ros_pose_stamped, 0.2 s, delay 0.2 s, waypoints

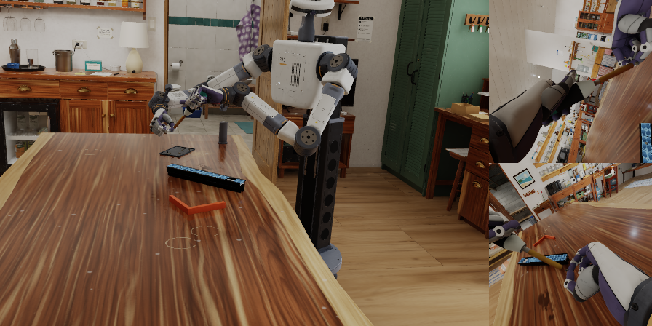R 621 -147 127, -22 82 -52, 97 25 0, 0, tips 18 41 105, 19 53 107, 7 45 63, -10 43 56, -22 41 51. L 632 -17 240, 82 24 -53, -54 62 -56, 0, tips 65 -96 78, 21 -35 84, 5 -31 74, -11 -29 66, -26 -29 62. Base. Camera 1687 1488 574, -64 -72 -28, -76 65 5
right_pose: {position: {x: 0.6208, y: -0.1466, z: 0.1269}, orientation: {x: -0.533, y: -0.691, z: -0.298, w: 0.388}}
right_gripper: {position: 0.0000}
right_thumb: {thumb_x: 0.0182, thumb_y: 0.0406, thumb_z: 0.1054}
right_index: {index_x: 0.0194, index_y: 0.0531, index_z: 0.1071}
right_middle: {middle_x: 0.0065, middle_y: 0.0452, middle_z: 0.0632}
right_ring: {ring_x: -0.0099, ring_y: 0.0427, ring_z: 0.0562}
right_little: {little_x: -0.0219, little_y: 0.0414, little_z: 0.0510}
left_pose: {position: {x: 0.6321, y: -0.0174, z: 0.2403}, orientation: {x: -0.421, y: 0.766, z: -0.106, w: 0.475}}
left_gripper: {position: 0.0000}
left_thumb: {thumb_x: 0.0651, thumb_y: -0.0963, thumb_z: 0.0780}
left_index: {index_x: 0.0212, index_y: -0.0354, index_z: 0.0843}
left_middle: {middle_x: 0.0053, middle_y: -0.0312, middle_z: 0.0740}
left_ring: {ring_x: -0.0111, ring_y: -0.0289, ring_z: 0.0659}
left_little: {little_x: -0.0264, little_y: -0.0293, little_z: 0.0619}
base: {forward: 0.0000, left: 0.0000, turn_left: 0.000}

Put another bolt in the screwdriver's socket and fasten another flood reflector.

right_pose: {position: {x: 0.6210, y: -0.1459, z: 0.1277}, orientation: {x: -0.533, y: -0.691, z: -0.298, w: 0.386}}
right_thumb: {thumb_x: 0.0184, thumb_y: 0.0453, thumb_z: 0.1031}
right_index: {index_x: 0.0200, index_y: 0.0491, index_z: 0.1047}
right_middle: {middle_x: 0.0065, middle_y: 0.0451, middle_z: 0.0636}
right_ring: {ring_x: -0.0100, ring_y: 0.0421, ring_z: 0.0578}
right_little: {little_x: -0.0214, little_y: 0.0414, little_z: 0.0519}
left_pose: {position: {x: 0.6336, y: -0.0187, z: 0.2383}, orientation: {x: -0.421, y: 0.766, z: -0.107, w: 0.475}}
left_thumb: {thumb_x: 0.0645, thumb_y: -0.0952, thumb_z: 0.0800}
left_index: {index_x: 0.0207, index_y: -0.0354, index_z: 0.0799}
left_middle: {middle_x: 0.0054, middle_y: -0.0340, middle_z: 0.0681}
left_ring: {ring_x: -0.0117, ring_y: -0.0312, ring_z: 0.0614}
left_little: {little_x: -0.0265, little_y: -0.0311, little_z: 0.0598}
